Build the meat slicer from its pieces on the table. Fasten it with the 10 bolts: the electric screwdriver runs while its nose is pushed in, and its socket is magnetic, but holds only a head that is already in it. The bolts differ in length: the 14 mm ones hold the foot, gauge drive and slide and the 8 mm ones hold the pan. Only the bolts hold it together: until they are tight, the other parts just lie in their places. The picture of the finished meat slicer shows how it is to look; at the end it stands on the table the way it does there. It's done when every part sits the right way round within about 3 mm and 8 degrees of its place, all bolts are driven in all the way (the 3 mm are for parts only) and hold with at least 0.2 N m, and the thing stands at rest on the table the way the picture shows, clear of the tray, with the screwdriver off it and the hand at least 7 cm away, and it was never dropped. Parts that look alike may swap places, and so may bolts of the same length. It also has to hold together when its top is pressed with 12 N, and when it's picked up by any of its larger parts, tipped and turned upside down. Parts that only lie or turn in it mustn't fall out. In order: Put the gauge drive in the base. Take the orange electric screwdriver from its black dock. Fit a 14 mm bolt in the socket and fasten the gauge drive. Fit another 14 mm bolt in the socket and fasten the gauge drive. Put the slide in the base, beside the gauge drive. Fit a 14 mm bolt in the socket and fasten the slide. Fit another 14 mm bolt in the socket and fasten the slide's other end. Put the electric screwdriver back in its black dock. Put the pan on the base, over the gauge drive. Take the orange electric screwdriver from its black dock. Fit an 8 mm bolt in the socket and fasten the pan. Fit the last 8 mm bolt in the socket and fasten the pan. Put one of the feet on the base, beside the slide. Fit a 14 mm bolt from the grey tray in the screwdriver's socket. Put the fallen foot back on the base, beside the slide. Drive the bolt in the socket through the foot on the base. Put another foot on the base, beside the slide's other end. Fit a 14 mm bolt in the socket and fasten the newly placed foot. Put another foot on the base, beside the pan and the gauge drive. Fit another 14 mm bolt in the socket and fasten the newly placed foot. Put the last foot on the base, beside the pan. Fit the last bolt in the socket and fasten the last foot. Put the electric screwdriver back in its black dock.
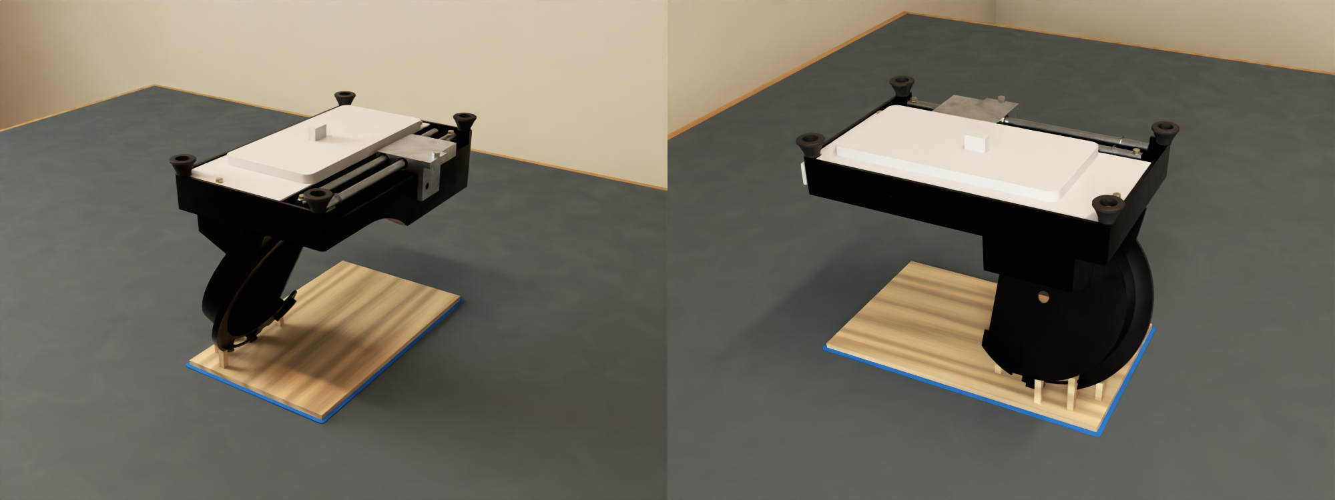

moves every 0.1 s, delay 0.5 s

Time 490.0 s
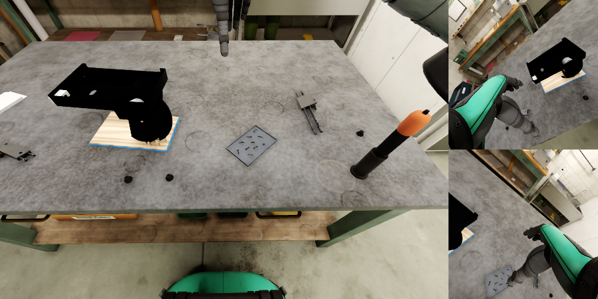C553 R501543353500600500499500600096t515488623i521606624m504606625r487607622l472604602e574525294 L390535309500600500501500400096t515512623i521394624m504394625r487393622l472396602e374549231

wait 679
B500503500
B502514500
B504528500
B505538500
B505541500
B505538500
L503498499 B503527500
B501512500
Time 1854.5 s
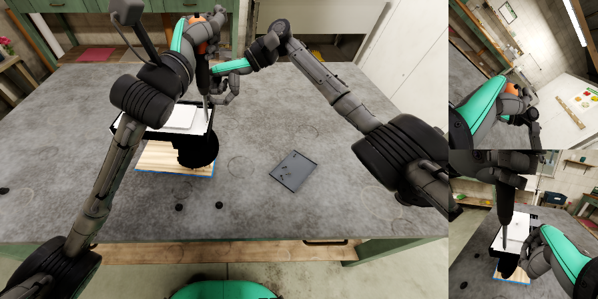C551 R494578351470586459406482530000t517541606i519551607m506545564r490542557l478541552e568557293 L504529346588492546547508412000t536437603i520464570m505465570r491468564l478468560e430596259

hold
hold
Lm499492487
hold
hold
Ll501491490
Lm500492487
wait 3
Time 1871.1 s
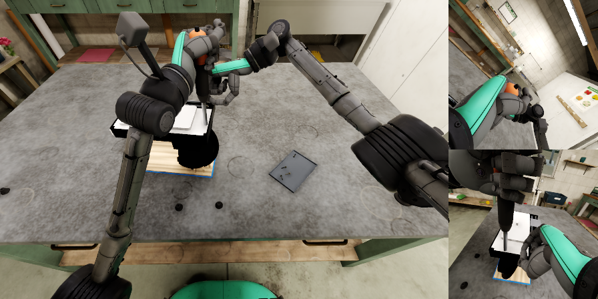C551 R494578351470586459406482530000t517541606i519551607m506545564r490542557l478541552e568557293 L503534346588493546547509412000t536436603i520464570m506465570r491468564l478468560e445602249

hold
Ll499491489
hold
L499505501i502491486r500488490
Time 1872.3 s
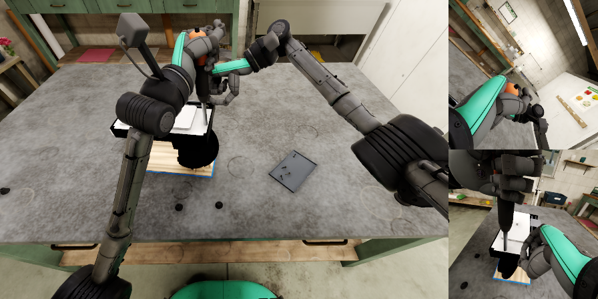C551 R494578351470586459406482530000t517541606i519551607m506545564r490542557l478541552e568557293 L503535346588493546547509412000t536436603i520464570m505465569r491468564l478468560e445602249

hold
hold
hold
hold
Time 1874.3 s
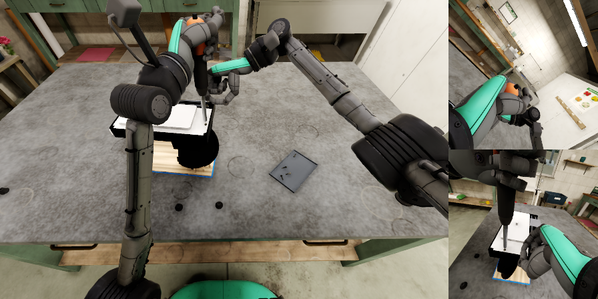C551 R494578351470586459406482530000t517541606i519551607m506545564r490542557l478541552e568557292 L503529346588492546547508412000t536436603i520464570m505465569r491468564l478468559e458600248

hold
Lm500492488
hold
hold
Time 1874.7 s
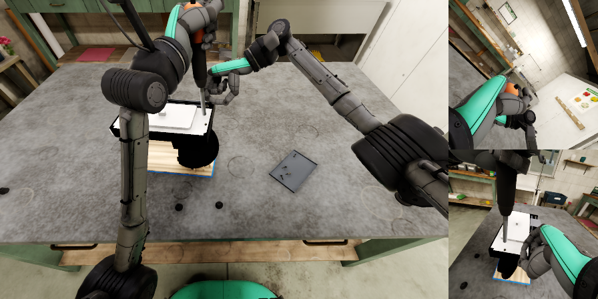C551 R494578351470586459406482530000t517541606i519551607m506545564r490542557l478541552e568557292 L503525346588492546547508412000t536436603i520464570m506465569r491468564l478469559e456599252

hold
Li501490486
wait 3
Lr500487491l501491490
Lm500492488
hold
Li502491486
hold
hold
Ll500491491
hold
Lr500487492
hold
hold
Lr500487491
hold
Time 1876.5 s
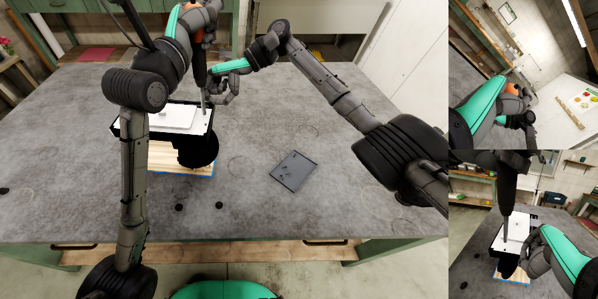C551 R494578351470586459406482530000t517541606i519551607m506545564r490542557l478541552e568557293 L503525346588492546547508412000t536436603i520464570m506465569r491468564l478468560e457599252

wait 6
Ll499492490
hold
hold
Li501491485
hold
Lr500487490l500492490
hold
hold
hold
Ll501491490
Li502491485
Lr500487491
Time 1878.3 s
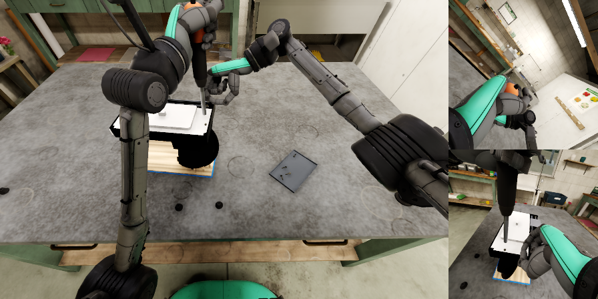C551 R494578351470586459406482530000t517541606i519551607m506545564r490542557l478541552e568557293 L503525346588492546547508412000t536436603i520464570m506465570r491468564l478468560e456599252

hold
hold
hold
hold
hold
hold
hold
hold
Ll500492490
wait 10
Lm499492488
hold
hold
Lm500492488
Li501491485
hold
hold
hold
hold
hold
hold
Lm501492488
hold
hold
R500497500e502495501
R499488499
R499482499
hold
R500496499
Lm500492488
R500499500
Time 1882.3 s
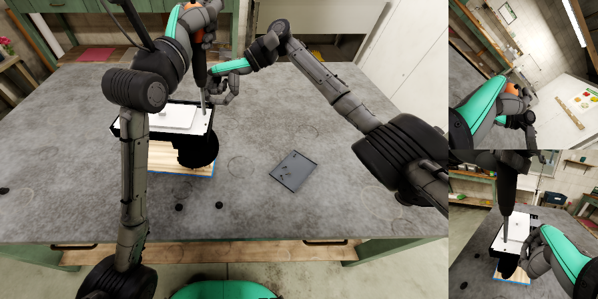C551 R494578351470586459406482530000t517541606i519551607m506545564r490542557l478541552e568557293 L503525346588492546547508412000t536436603i520464570m506465570r491468564l478468560e456599252

hold
hold
Li502491485
hold
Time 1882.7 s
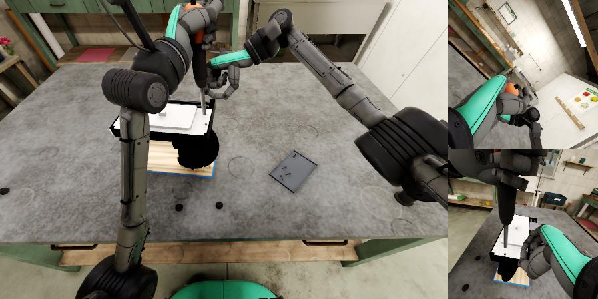C551 R494573350470586459406482530000t517541606i519551607m506545564r490542557l478541552e569555293 L503525346588492546547508412000t536436603i520464570m506465569r491468564l478468560e456599252

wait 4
Rt501501501i500500503
Rt501492511i497515515m500500502r500500501
Rt494469518i495537518m500501504r500499502l501500501
Rt498456515i497547511m500498508r500499506l500500503
Rt498463506m500499508l500499504
Rt502478499
Rt500489498i500507498r500500502
Rt500493499r500500502l500500502
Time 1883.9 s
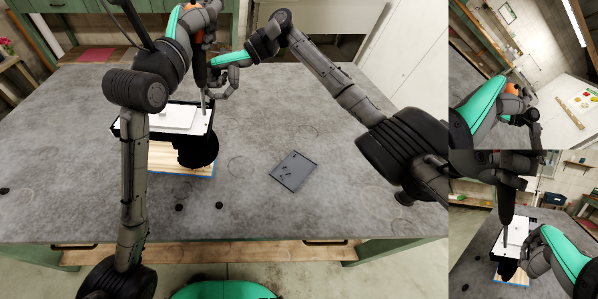C551 R494573351470586459406482530000t518539610i518555614m506545565r490542558l478541552e569555293 L503525346588492546547508412000t536436603i520464570m506465569r491468564l478468560e456599252

Ri500503499 Lm499492488
Rr500500502
Rl501499502
hold
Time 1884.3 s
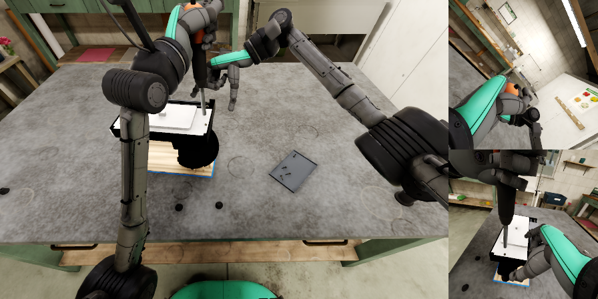C551 R494573351470586459406482530063t515495624i515602625m506544574r490541563l478540556e569555293 L503525346588492546547508412000t536436603i520464570m506465569r491468564l478468560e456599252

Rl500499501
Lm500492488l500491490
hold
hold
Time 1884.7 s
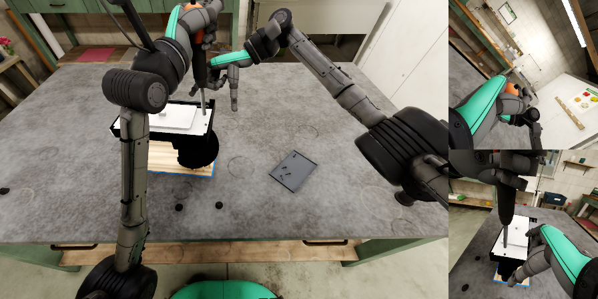C551 R494573351470586459406482530072t515488623i515606624m506544574r490541566l479540558e569555293 L503525346588492546547508412000t536436603i520464570m505465569r491468564l478468560e456599252

hold
hold
Lm501492488
hold
hold
Li501491485
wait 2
R501500498t500506501i500497501 L499499500e495500502
R505501494499500500500t500507502i500496502 L493499503e484500507
R510503487498501500500t500508501i500493501 L484498507e470499512
R516505478497501500500 L472498513499499501500e452495516
R522507471496502499500t500506500i500494500 L463497517m500492487e438489517
R527508467495502499500t500508500i500494499 L456496520500499501500e440485513
R529509464494502500500i500497498 L453496521500499501500
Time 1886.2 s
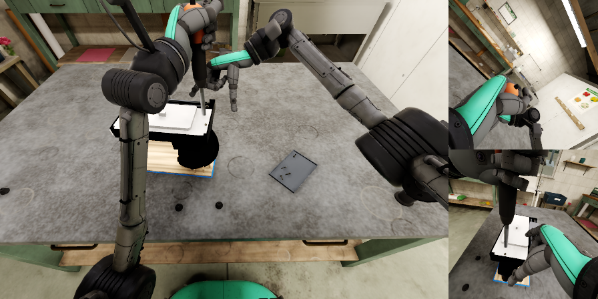C551 R495573350470586458406482530067t515492624i515603625m506544574r490541566l478539559e570556293 L502525347588492546547508412000t536436603i520464570m506465569r491468564l478468560e454599253

R530509463493503500500t500505499i500498498 L452496520e462487504
R530510464493503499500t500509500i500495499 L453497519500498501500e465487502
R525512466494502499500t500501500i499500500 L453498520
R518517470494502499500t500506500i500493500m500500499r500500499l501500499 L454498521499498500500
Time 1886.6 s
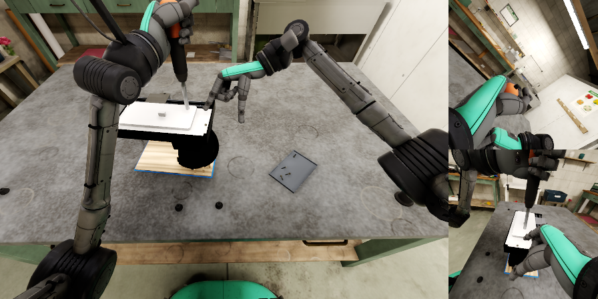C551 R502576340470584456407484533053t515500626i515592627m506544574r490541566l478539559e579561288 L490524353588492547548508412000t536436603i520464570m506465569r491468564l478468560e437597259

R506526478494502499500t501516499i501483499m500500497r500500497l501500497 L456497523
R495533486494502500500t501517499i502482499 L462498526
R486539492494503500500t502527494i503474494m500500497r500500497l500500497 L471498532500499501500
R481543495494503499500t501522494i502479494m500500497r500500497l500500498 L480498535
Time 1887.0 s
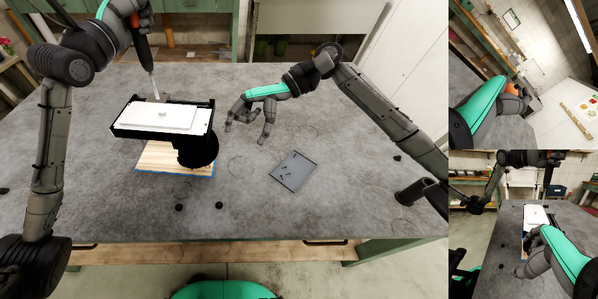C551 R514580324468581450408488538042t515508625i515587626m506544574r490541566l478539559e596566276 L469523362587492549549508413000t536436603i520464570m506465569r491468564l478468559e419591261

R479543497494503499500t500513497i500489497m500500497l501501498e486514501 L490499529499499501500m499492488
R480542497495503499500t498487504i497513505m500500504r500500504l500500504 L496500519
R481539496496502499500m500499504 L500499508
R482535495496502499500t499488503i498511503m500499504r499500503 L501499501m500492488
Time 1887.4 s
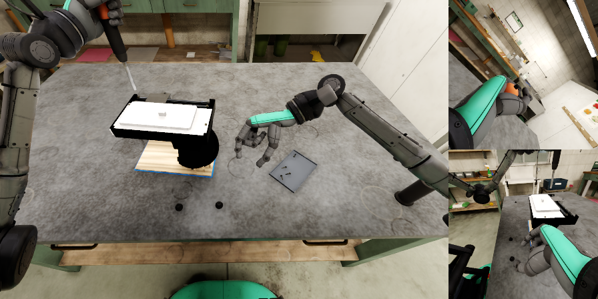C551 R515592316467576445410492543018t516523624i516570625m506544571r490540564l479539557e602571267 L451523373586492550550508414000t536436603i520464570m506465569r491468564l478468559e409583263

R487526497497502499500m500500502r500500501
R492516498498502500500
R496507499 Li502491486
hold
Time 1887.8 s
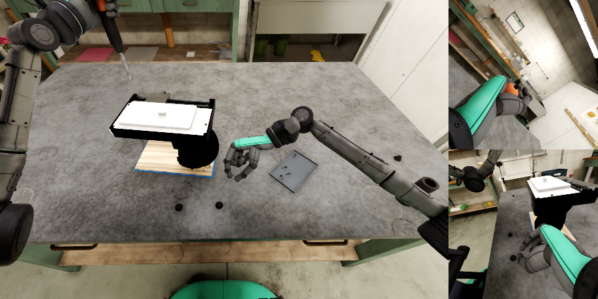C551 R507611314466572439412497547006t515532623i516563624m507544571r491540564l479539557e596577266 L447523384586492550551508414000t536436603i520464570m505465569r491468564l478468559e408577269

hold
hold
hold
hold
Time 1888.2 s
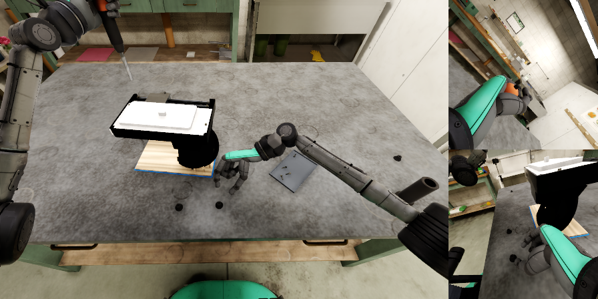C551 R501621313464569437413500549016t515525624i515569625m507543574r490540566l479539559e590582266 L447523384586492551551508414000t536436603i520464570m505465569r491468564l478468559e408577270

hold
hold
hold
Lm501492488
hold
hold
Lm500492488
hold
hold
hold
hold
hold
Li502491485
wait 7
R500500499
R499502497 Lm499492488
R498506494
R496510490
R495513487 Lm500492488
R494513486 Li501491485
R495511488
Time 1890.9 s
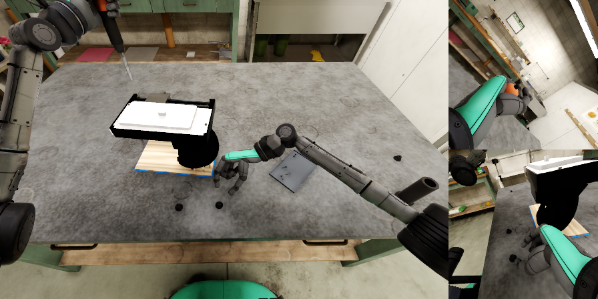C551 R501621313464569437413500549016t515525624i515569625m507543574r491540566l479539559e590582266 L447523384586493551551508414000t536436603i520464570m506465569r491468564l478468559e408577270

R496508492501500500500
R497505495
R498502497 Lr499487492
hold
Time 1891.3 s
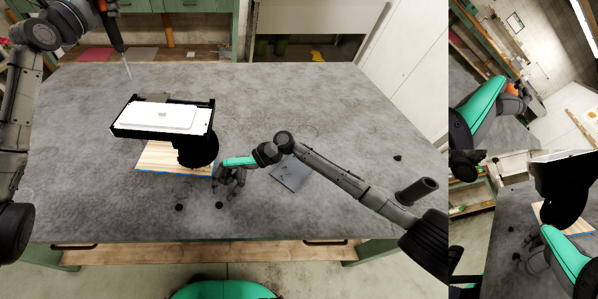C551 R500625309464569437413500549016t515525624i515569625m507543574r491540566l479539559e590584264 L447523384586493551551508414000t536436603i520464570m505465569r491468564l478468559e408577270

hold
hold
Lr500487491
hold
